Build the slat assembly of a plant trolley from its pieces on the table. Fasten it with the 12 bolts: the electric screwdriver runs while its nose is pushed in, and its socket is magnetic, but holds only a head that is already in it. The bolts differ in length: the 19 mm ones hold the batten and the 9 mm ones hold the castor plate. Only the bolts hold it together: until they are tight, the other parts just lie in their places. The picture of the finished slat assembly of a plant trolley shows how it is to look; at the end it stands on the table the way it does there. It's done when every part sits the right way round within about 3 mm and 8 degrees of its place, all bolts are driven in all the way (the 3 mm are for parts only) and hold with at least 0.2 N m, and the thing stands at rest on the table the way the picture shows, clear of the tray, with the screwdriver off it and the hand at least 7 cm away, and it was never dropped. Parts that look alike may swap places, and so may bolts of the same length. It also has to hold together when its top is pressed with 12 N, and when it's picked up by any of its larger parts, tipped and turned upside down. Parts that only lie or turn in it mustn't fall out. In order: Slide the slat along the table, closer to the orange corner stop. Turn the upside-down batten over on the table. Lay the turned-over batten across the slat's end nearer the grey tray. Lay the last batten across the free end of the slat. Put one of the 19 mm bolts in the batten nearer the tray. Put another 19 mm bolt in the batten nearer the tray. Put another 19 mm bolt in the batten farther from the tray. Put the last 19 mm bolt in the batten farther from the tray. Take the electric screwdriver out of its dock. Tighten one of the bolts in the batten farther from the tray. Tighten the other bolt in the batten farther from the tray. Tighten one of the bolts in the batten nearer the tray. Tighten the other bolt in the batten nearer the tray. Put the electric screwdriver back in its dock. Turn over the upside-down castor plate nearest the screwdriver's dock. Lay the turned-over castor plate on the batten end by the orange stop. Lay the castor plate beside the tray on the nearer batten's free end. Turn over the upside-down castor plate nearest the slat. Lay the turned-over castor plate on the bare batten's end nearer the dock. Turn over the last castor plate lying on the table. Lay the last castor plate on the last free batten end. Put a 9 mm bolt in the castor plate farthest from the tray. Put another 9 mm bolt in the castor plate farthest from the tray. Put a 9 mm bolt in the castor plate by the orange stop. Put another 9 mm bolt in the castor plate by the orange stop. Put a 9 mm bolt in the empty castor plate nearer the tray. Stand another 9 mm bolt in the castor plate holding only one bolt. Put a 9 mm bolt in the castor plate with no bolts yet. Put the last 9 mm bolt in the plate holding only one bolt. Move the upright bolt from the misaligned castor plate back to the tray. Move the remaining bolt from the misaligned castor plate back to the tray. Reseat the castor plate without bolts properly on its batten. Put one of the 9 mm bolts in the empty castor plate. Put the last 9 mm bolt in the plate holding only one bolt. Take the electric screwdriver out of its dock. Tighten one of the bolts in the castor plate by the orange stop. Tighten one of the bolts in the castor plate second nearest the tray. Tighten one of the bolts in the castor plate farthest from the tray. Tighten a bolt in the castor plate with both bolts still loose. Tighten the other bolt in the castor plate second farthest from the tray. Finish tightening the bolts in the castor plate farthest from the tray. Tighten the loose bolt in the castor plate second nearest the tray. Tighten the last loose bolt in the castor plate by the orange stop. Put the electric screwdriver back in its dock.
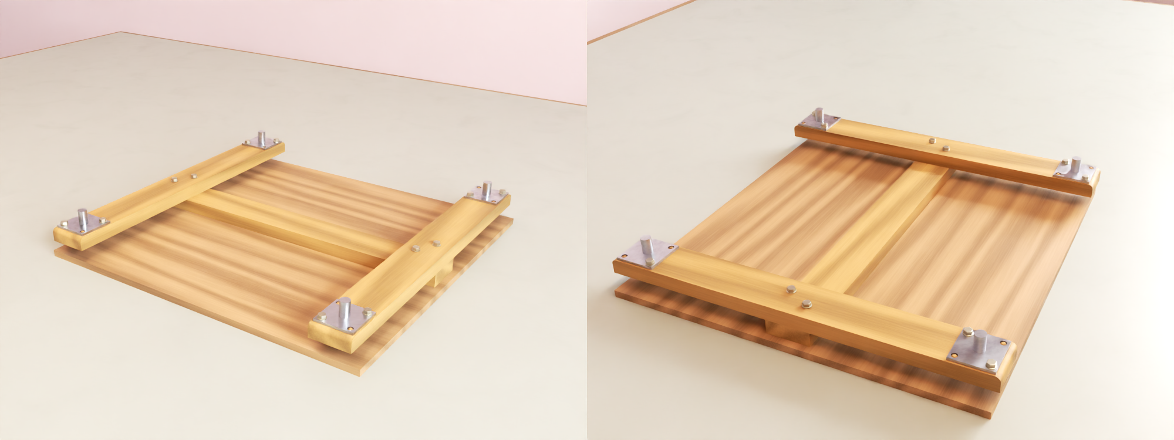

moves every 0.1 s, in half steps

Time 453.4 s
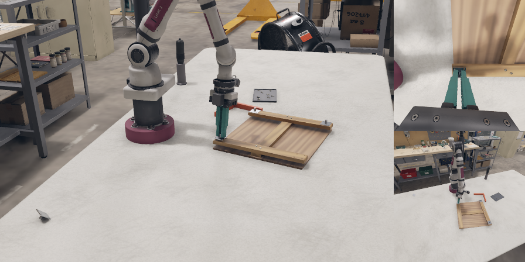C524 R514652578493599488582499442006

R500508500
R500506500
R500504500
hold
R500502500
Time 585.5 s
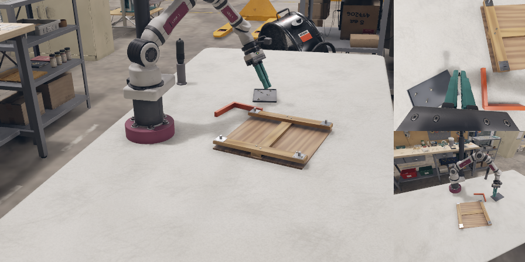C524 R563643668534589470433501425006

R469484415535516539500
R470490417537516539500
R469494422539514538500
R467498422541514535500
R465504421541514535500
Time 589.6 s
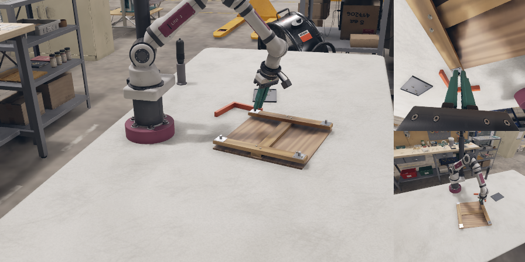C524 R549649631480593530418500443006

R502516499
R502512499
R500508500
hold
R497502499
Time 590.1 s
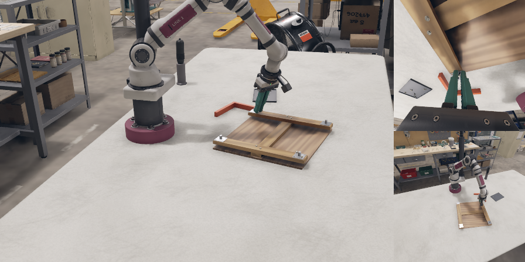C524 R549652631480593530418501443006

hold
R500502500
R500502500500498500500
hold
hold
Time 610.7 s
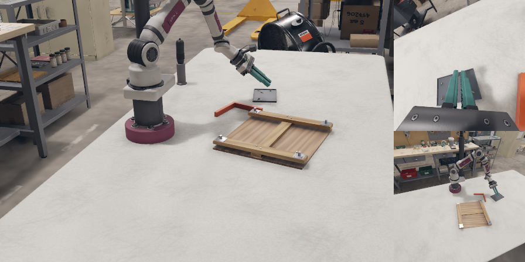C524 R567644684574567503463544418006

R493488471531546505500
R492488469532548502500
R494490468532548501500
R493490471530548501500
R491492471530548503500
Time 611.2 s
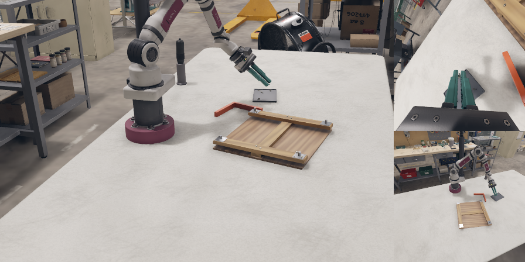C524 R565641676571570491434562457006

R489492472532548501500
R489494472531546499500
R489494472529548499500
R491494471529548499500
R491496471529548499500
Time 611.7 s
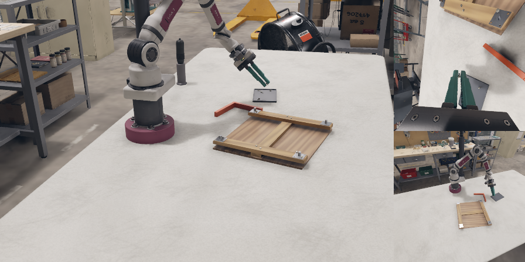C524 R562640668565574482426567508006

R489496472531548499500
R487498473529548497500
R487498473529550497500
R488498474528550495500
R488498474526550496500
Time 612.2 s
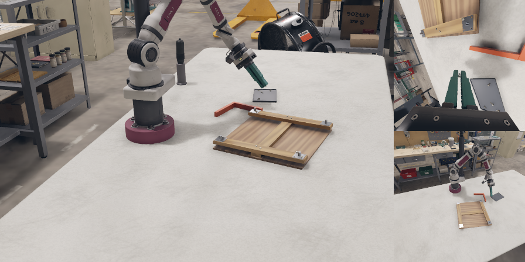C524 R559639661557578475443560557006

R486500475526550496500
R486500475526550496500
R486500475526550496500
R486500477525550494500
R486502475525550494500
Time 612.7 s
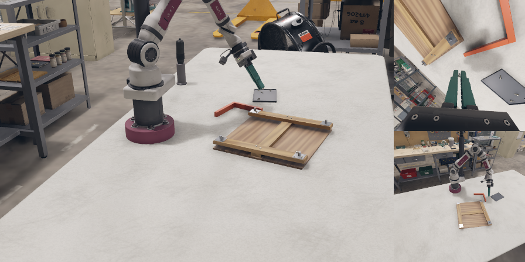C524 R555639654548583470480543588006

R486502475523552495500
R486504477523552495500
R486506477523552495500
R484506476521552493500
R483504478521552493500
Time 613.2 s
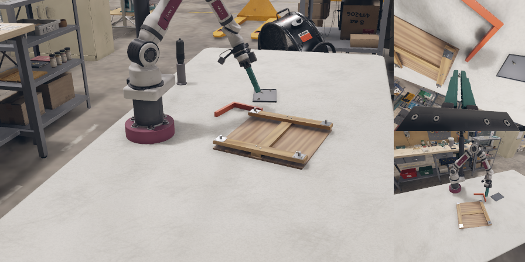C524 R551640648537587468527523593006

R483504478521552493500
R485506478522552495500
R485508480520552496500
R486510481517552495500
R484510484515548495500
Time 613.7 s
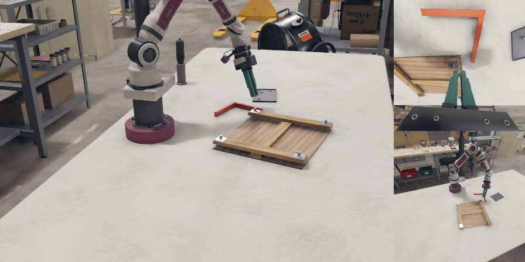C524 R547642642526591469569505572006

R487510485513540496500
R490508488510530497500
R493508492506518498500
R497504497504508499500
hold
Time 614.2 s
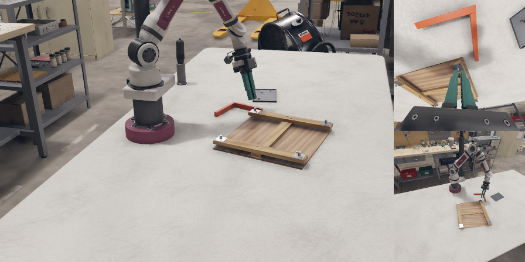C524 R545644640522593471582499557006

hold
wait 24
R500504500
R500512500
R500520500499500503500
R500524500
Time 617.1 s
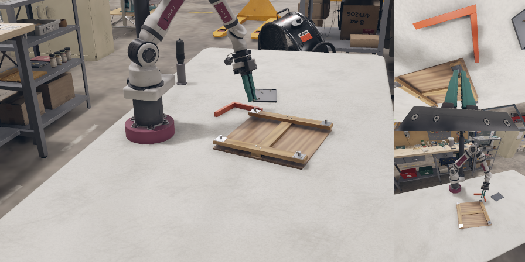C524 R545646640521593470582500557006

R500526500
R500522500
R500518500
R500512500
R500508500
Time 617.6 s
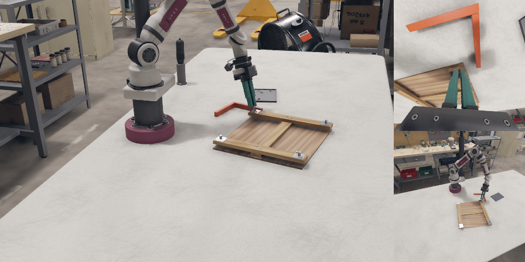C524 R545652640521593470582500557006

R498506501
hold
R500502500
hold
R502502499
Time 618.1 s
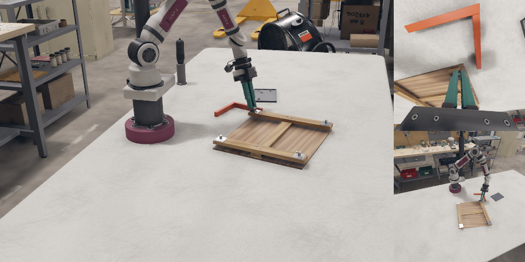C524 R545653640521593470582500557006

hold
hold
R501500502
R498502501
hold
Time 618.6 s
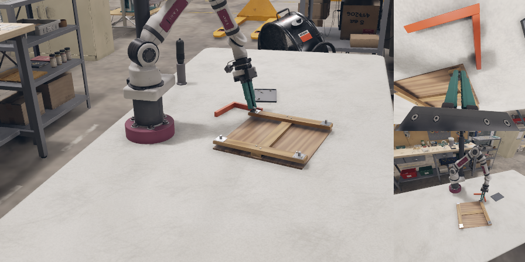C524 R545653640521593470582500557006

R500502500
hold
hold
hold
hold
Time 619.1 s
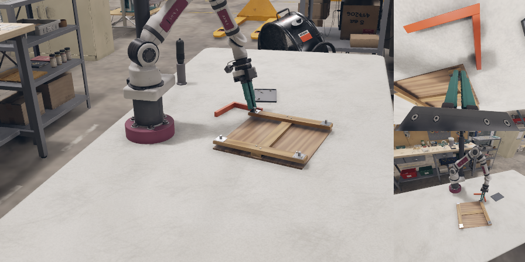C524 R545653640521593470582500557006

hold
R500500500500500500514
R500500500500500500504
hold
hold
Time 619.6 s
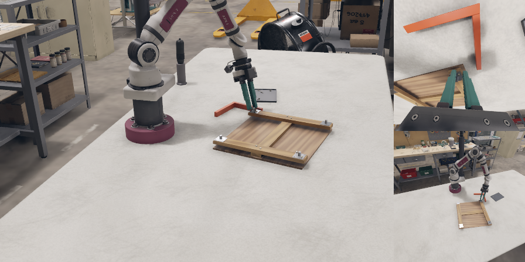C524 R545653640521593470582500557010

hold
hold
hold
hold
hold
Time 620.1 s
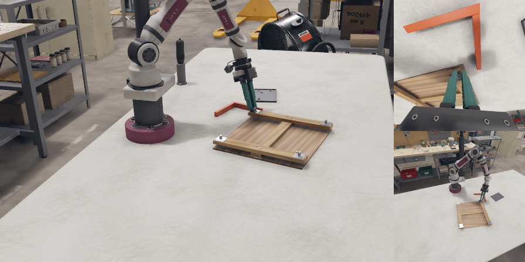C524 R545653640521593470582500557010

hold
hold
hold
hold
hold
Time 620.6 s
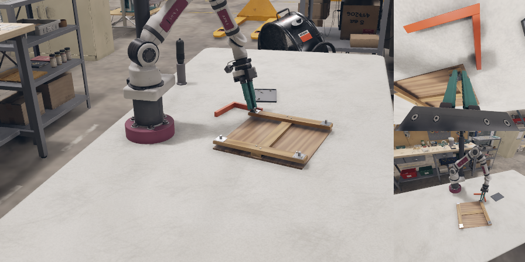C524 R545653640521593470582500557010

hold
hold
hold
hold
hold
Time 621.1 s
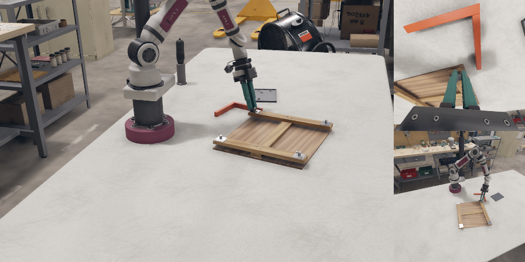C524 R545653640521593470582500557010

hold
hold
hold
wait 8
R501496502
R499490503
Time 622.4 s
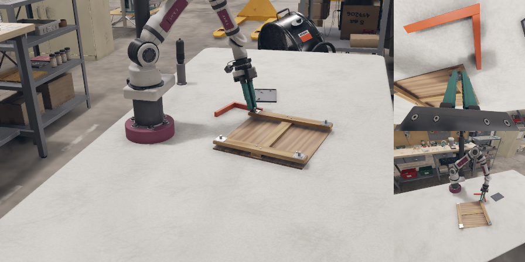C524 R545653640521593470582500557010

R499482503
R497474505501500502504
R499468511503502503500
R506466519508504506500
R515470535516506510500
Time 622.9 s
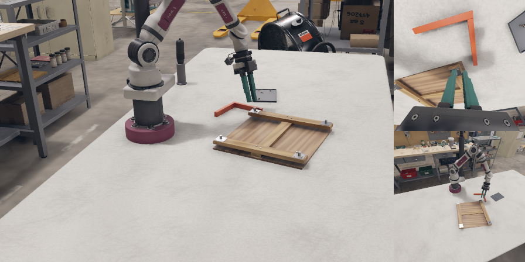C524 R545646643518594473583500556014

R523478554524506516500
R532490569534510521500
R540498582543512522504
R542504587547512523500
R542508592547512523504
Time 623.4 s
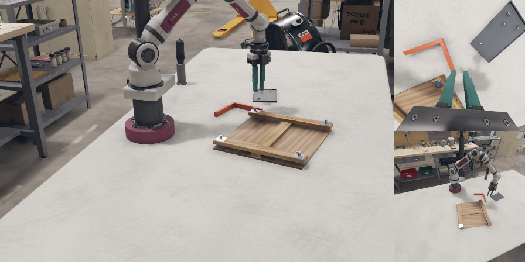C524 R554643662499600502587500549018

R540510594549514522500
R540514594550514520503
R538516595550512518500
R538516595550512518500
R536520595549514516500
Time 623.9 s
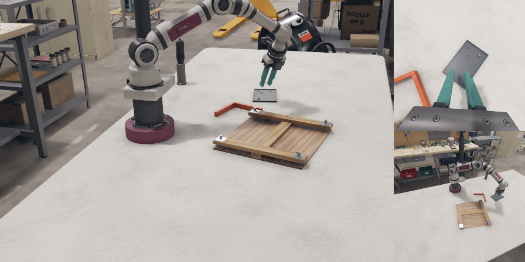C524 R563646687481588543592500539023

R535524592547514515500
R530526581542512512500
R524524568537510509504
R518518549527508506500
R512514530518506503500
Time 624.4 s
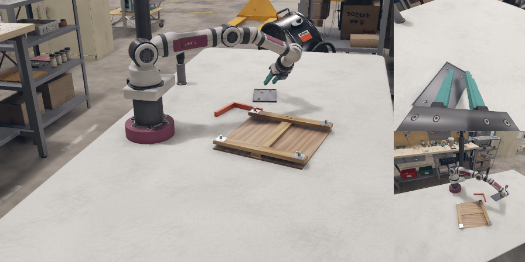C524 R570651707477567571595500531027

R507508515509504501497
hold
hold
hold
R500502500
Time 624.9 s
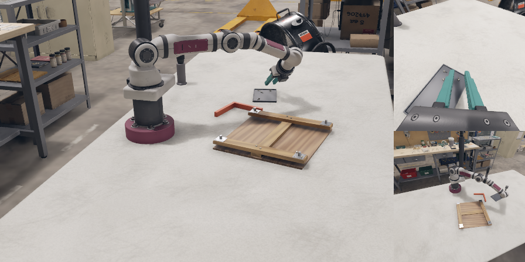C524 R570652709478564574596499529024

hold
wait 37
R500500500500500500496
R500502500
R500504500500500500489
R499508498
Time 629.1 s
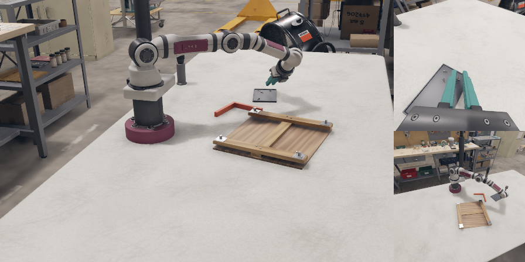C524 R570653709478564574596500529013

R501512497
R501514497
R502516499
R502516499
R500514500500500500503
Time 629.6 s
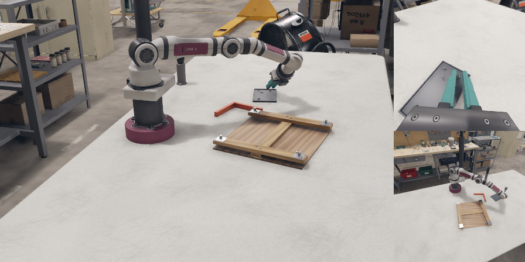C524 R571657708478564574596500529013

R500512500
R500510500500500500496
R500508500
R500506500
R500504500500500500505
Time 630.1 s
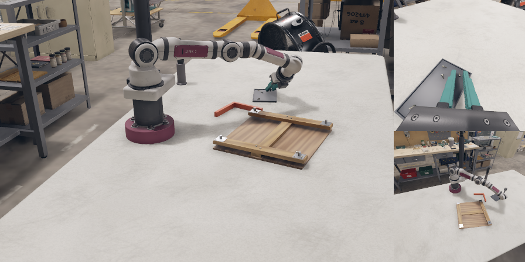C524 R570659708478564574596500529016

hold
R500500500
hold
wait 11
R500500500500500500488
hold
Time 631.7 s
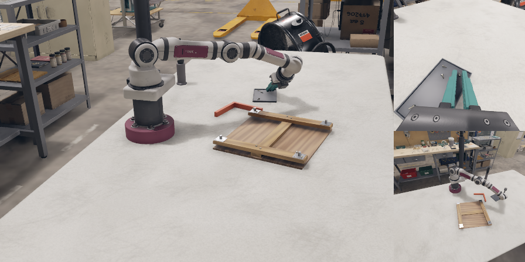C524 R571659708477564574596500529011

hold
hold
hold
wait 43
R500494500
R502486499
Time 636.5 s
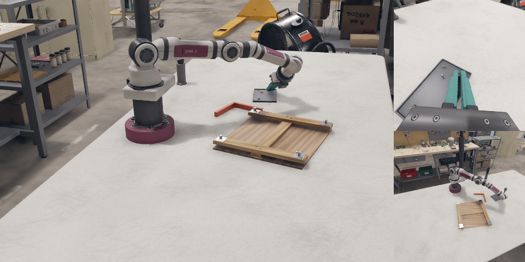C524 R571658708478564574596500529006

R501476497499500498500
R504466492497500499500
R510458478491500497500
R516456464485498492500
R522458443477498488500
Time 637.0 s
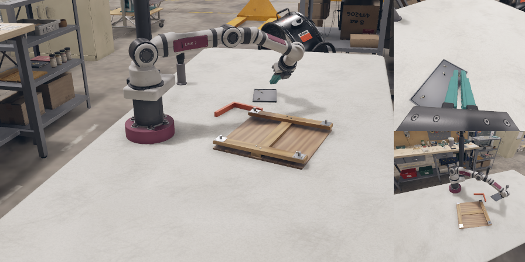C524 R574649702481570569595497530006

R529464426470498486500
R531472413466498486500
R533476406466498486500
R534480401465498484500
R534482401465498484500
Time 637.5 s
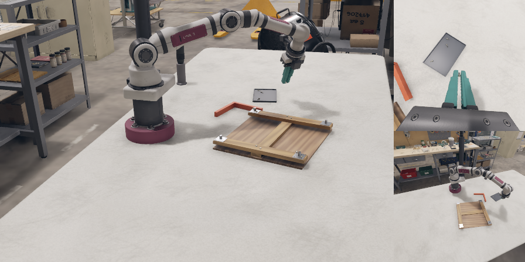C524 R582642679492589546594492532006

R533484399465496484500
R530486396466496486500
R530490394466496486500
R530494396465496484500
R528496397467494483500
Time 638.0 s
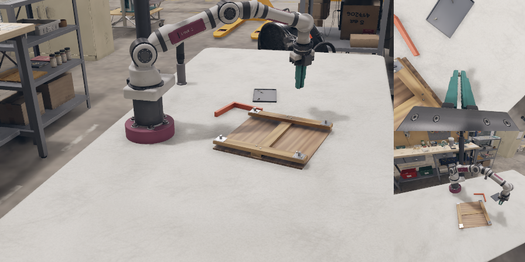C524 R591639652505598519592488539006

R528498395468492485500
R525502394466492486500
R527504393465492484500
R526508395465490484500
R526512397468490485500
